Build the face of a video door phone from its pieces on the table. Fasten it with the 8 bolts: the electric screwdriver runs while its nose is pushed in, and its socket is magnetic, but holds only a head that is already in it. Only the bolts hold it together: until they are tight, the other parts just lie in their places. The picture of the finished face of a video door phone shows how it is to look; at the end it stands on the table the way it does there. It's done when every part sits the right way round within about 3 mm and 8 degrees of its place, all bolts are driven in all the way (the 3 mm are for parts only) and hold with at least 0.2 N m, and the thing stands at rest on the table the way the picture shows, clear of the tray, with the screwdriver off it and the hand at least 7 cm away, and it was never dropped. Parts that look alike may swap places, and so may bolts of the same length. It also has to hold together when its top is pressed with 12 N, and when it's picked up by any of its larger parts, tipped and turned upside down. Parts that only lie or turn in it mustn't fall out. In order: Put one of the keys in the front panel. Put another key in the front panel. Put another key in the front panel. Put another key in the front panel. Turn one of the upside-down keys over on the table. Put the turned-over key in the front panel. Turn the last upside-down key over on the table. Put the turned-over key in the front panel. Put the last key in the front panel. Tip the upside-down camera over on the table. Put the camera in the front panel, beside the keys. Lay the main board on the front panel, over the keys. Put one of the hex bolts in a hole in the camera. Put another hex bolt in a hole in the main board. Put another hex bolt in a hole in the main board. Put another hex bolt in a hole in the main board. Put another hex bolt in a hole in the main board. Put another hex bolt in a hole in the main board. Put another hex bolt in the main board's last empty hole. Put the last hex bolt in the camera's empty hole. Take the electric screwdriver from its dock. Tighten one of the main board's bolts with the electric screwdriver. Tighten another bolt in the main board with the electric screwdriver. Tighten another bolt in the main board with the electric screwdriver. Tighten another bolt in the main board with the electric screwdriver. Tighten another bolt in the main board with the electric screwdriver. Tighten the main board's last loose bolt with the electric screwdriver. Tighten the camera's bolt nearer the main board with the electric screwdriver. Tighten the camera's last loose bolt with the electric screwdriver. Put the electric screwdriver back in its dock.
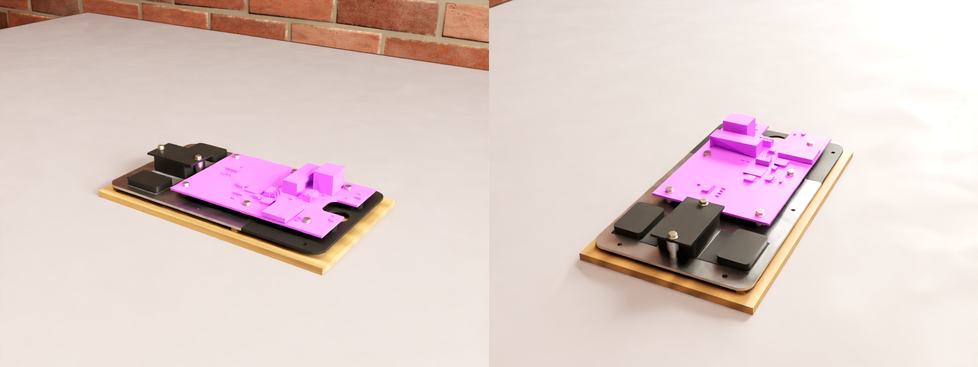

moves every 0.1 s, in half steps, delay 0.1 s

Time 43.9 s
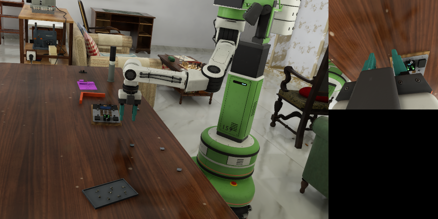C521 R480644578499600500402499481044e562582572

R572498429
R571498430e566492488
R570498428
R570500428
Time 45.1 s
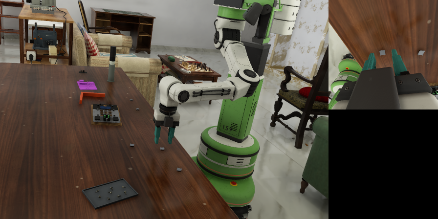C521 R518647540499600500402499481044e595581569

hold
R500500500
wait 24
R501500502500500500483
R500502504
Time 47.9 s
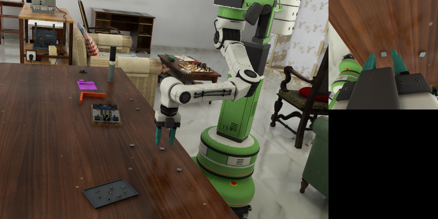C521 R519647539499600500402500481044e596581569

R499506507
R496510512
R498514516500502500500
R496518517
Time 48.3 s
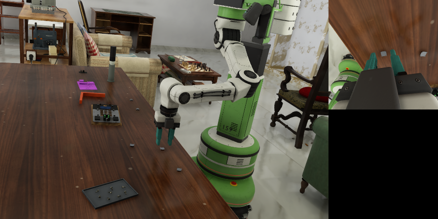C521 R519648541500600500402500481033e596582569

R495520515500502500500
R497518514e498504501
R499516509
R500514504
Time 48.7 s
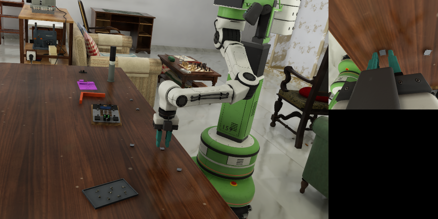C521 R518652544500600500402500483027e596584570

R499512503
R501506502
R500504500
hold
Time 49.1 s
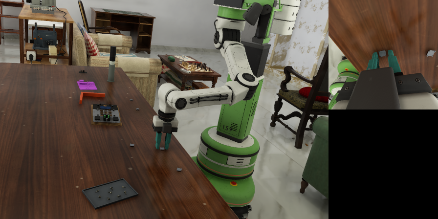C521 R518655545500600500402500482027e596585570

R500500500
R502498499500500500473
hold
hold
hold
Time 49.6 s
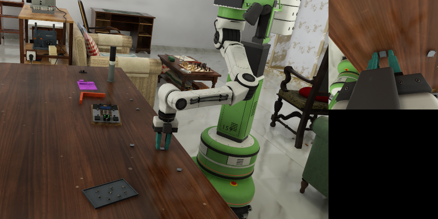C521 R518655544500600500402500482027e596585570

hold
hold
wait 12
R499492503
R496484506
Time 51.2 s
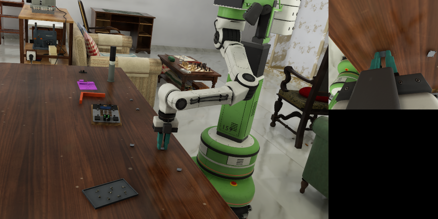C521 R518655544500600500402500482016e596585570

R486472514
R476464525
R461460542
R450464557e465484493
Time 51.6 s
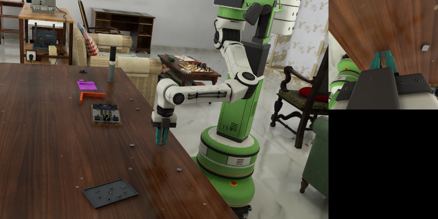C521 R515650547499600500402499482016e594583569

R438472569
R434482575
R430492581
R428496582e431502507
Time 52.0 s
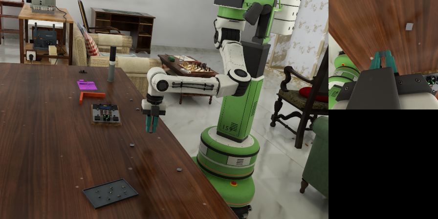C521 R503644561500600500402500482016e585582569

R426500583
R425500581500498500500
R425500581e421504518
R427500580
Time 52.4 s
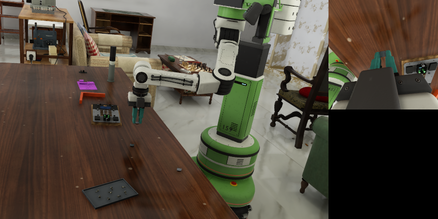C521 R487644578500600500402500482016e569583571

R427498580
R428498582e419498534
R428504582
R431506578
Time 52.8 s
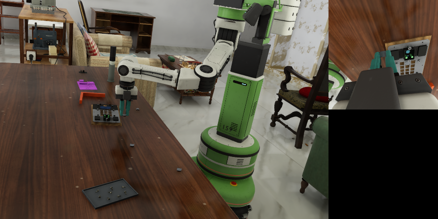C521 R471644595500600500402500481016e551583577

R438508571e431500542
R447510561
R462508544
R475506528
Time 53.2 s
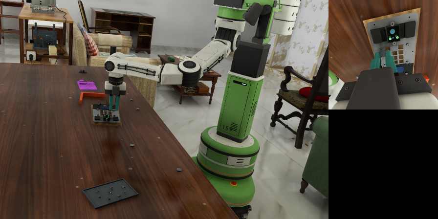C521 R458645610500600500402500482016e536583585

R488502514501498502500
hold
hold
hold
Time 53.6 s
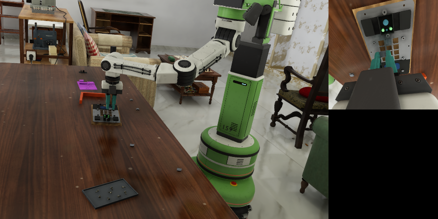C521 R454646614499600500402500481016e533583588

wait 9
R500502500
R500506500
R501514502
R501518502
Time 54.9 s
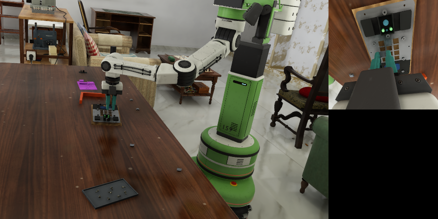C521 R454647614499600500402499481016e533584588

R500518500
R500516500
R500512500
R500508500
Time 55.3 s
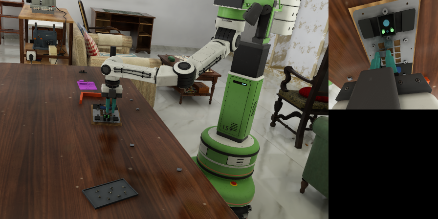C521 R454651614500600500402500481016e533586589

R500506500
R501506502
R501504502
hold
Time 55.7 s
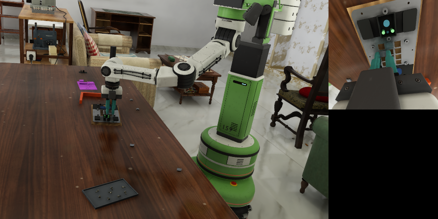C521 R454653614499600500402499481016e533587590

R500502500499502498500
hold
R500502500500500500500
hold
hold
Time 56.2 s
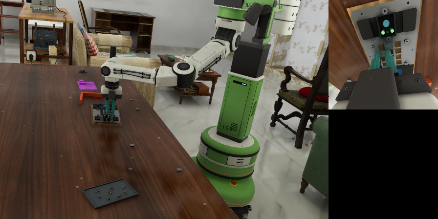C521 R454653614500600500402500481016e532586590

hold
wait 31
R501498502
hold
R500498500
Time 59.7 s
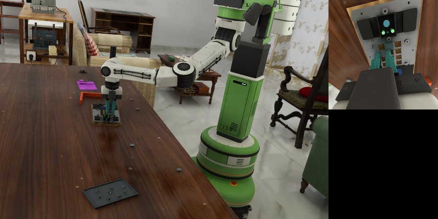C521 R454653614500600500402500481016e533587590

R500498500500500500515e499492498
R500498500500500500505
hold
hold
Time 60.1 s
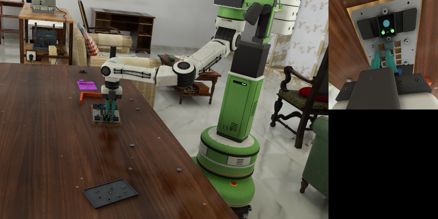C521 R454653614500600500402500481016e532586589

hold
hold
R500498500
R502492499
R504484494
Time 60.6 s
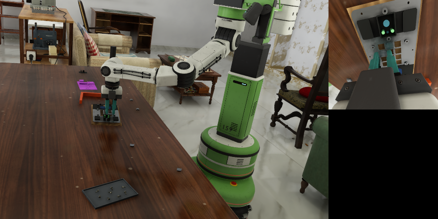C521 R454652614500600500402500481021e532586589

R513476484
R522470469500500500523
R533468449
R545472436e552486457
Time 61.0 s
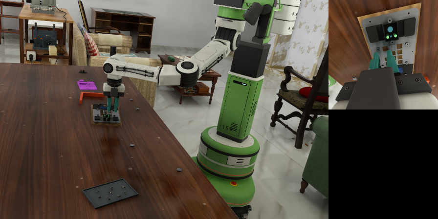C521 R457648611500600500402500481021e536584586

R555480423
R561488416
R562492414
R562496414e571494468
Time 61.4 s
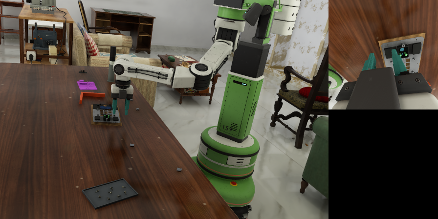C521 R470643593500600500402500481044e548582578

R562498414
R561500412
R561500412e563492478
R559498413
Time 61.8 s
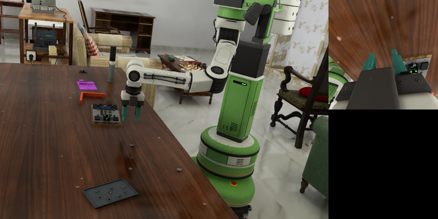C521 R483643574500600500402500481044e563582572

R562498414
R563500416
R564500413e552488489
R562500414
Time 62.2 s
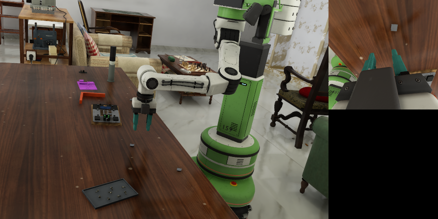C521 R496643556500600500402500481044e576581569

R562500414
R562500414
R562500414e533486495
R562500414
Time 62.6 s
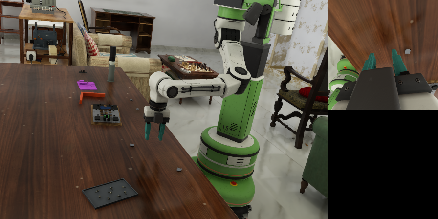C521 R510643538500600500402500481044e585579568

R559498413
R559500413
R559502413
R559508417
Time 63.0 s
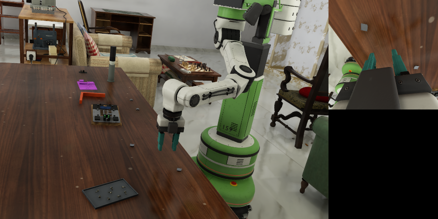C521 R523644519500600501402500481044e589576567

R550510427e490486496
R541512442
R529510460
R520506475
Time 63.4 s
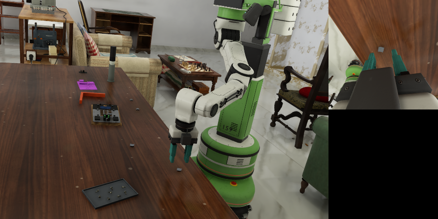C521 R533646505500600501402500481044e587574566

R508502488
hold
hold
hold
hold
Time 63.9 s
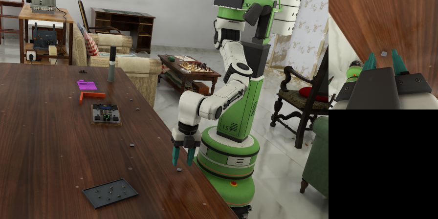C521 R535647503500600500402500481044e585574566

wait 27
R501500502500500500483
R501502502500504500500
R500504504500510500500
R499508507500516500500
R498510512500522500500
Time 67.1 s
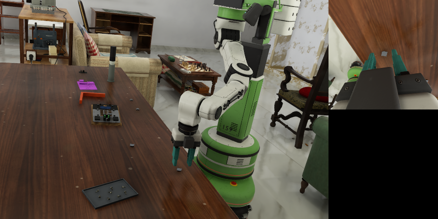C521 R535647503500600500401500484044e586575566

R499512513500528500500
R499514513500530500500
R499514513500530500500
R499514513500526500500
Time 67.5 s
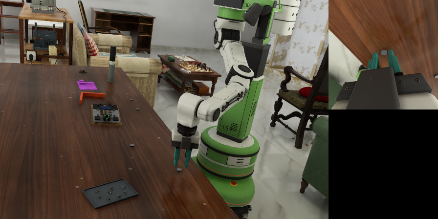C521 R534650505500600500400500504027e588577567

R499516509500520500500
R500516506500514500500
R500514504500508500500
R501510502
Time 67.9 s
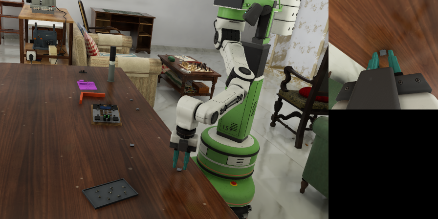C521 R534653507500600500402500519027e589579567

R500508500
hold
hold
R500498500500500500473
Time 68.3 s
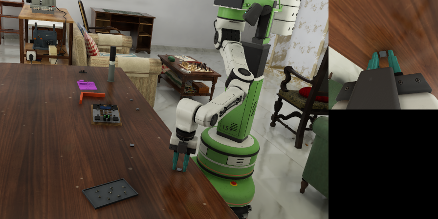C521 R534655508500600500402500520027e588580568

hold
hold
hold
hold
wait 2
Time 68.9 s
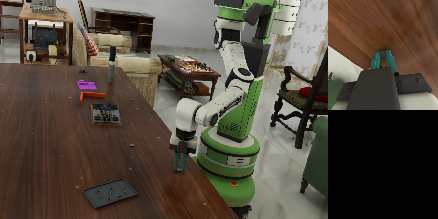C521 R534655508500600500402500520017e588580568

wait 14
R501496502
R499490503
R495482509
R486472519500498500500e512484497
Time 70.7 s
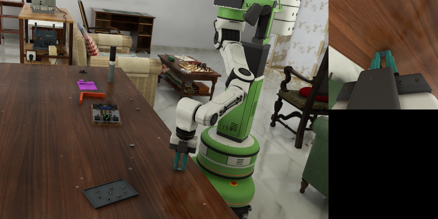C521 R534654508500600500402500520016e589579568

R473464533500496500500
R458462550501494502500
R446466563501494502500
R439472573502492499500
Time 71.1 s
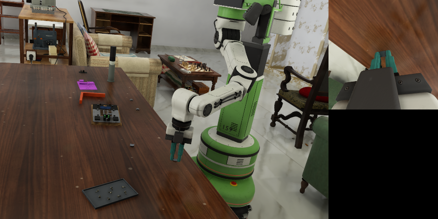C521 R530648513500600499402500518016e591577567

R433482578502492499500e480498499
R431492580500492500500
R433496580500492500500
R432500582502490499500e464508502
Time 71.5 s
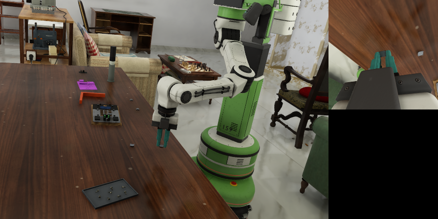C521 R515643530500600499401500512016e588577567

R432500582502490499500
R431500580500492500500
R430500581501492502500e450506510
R430500583501492502500
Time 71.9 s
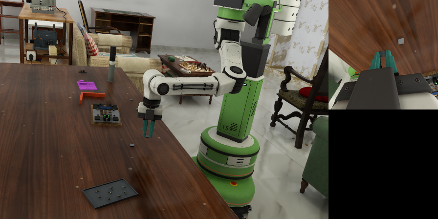C521 R500643547500600500400500505016e579579568

R432500582500492500500
R433500580500490500500
R431500580500490500500e437504515
R432500582501492502500
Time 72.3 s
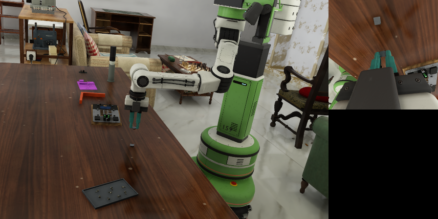C521 R485644565500600500400500499016e567581570

R431498585501492502500
R431498585500492500500e428500530
R431500585500492500500
R432500582500492500500
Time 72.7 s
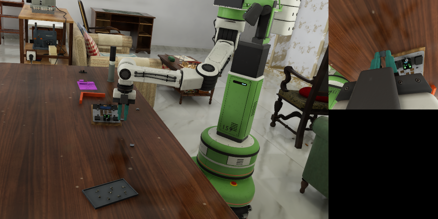C521 R470644582500600500400500492016e552581575

R432502582500490500500e426498541
R431504580501490502500
R436506576499492503500
R446508568500494500500
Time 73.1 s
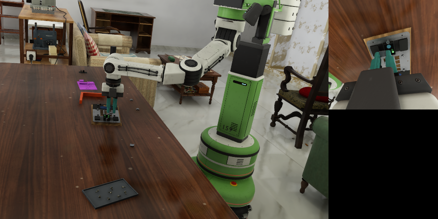C521 R455644600500600500401500485016e536581584

R456508555500494500500
R468506537e467494529
R481504521
hold
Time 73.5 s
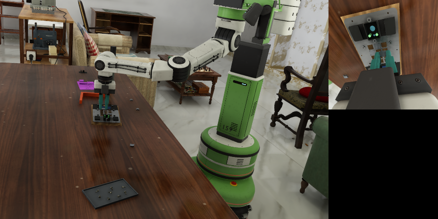C521 R446646611500600500402500481016e526581593

R499500503
hold
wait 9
R500502500
R500504500
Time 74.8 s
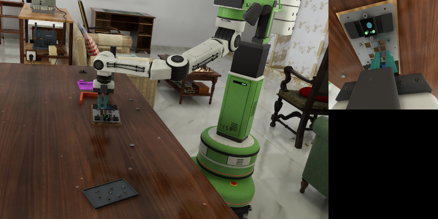C521 R445646613500600500402500481016e525581594

R500510500
R500514500
R502518499
R502516499
